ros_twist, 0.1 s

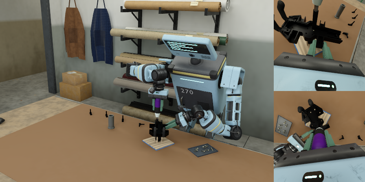R 534 -62 220, 2 1 -100, 26 -97 0, 35. L 477 -21 91, 43 -75 -50, -87 -50 0, 21. Base. Camera 1859 638 822, -80 -51 -31, -54 84 2

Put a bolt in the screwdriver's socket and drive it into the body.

right_twist: {linear: {x: -0.004, y: 0.008, z: -0.028}, angular: {x: 0.00, y: 0.00, z: 0.00}}
right_gripper: {position: 0.000}
left_twist: {linear: {x: 0.000, y: 0.000, z: 0.000}, angular: {x: 0.00, y: 0.00, z: 0.00}}
left_gripper: {position: 0.000}
cmd_vel: {linear: {x: 0.000, y: 0.000}, angular: {z: 0.00}}
